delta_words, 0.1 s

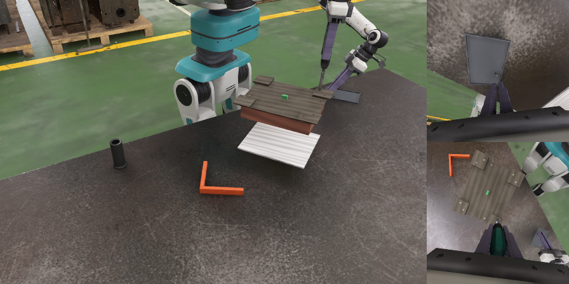R 354 476 1118, -4 100 1, 19 0 98, 27. L 500 758 1410, -50 86 5, -11 -1 -99, 8. Base. Camera 802, 0 59 81, 100 0 0

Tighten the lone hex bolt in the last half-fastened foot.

R right 0 close 27 L right 0 open 1 B500500500
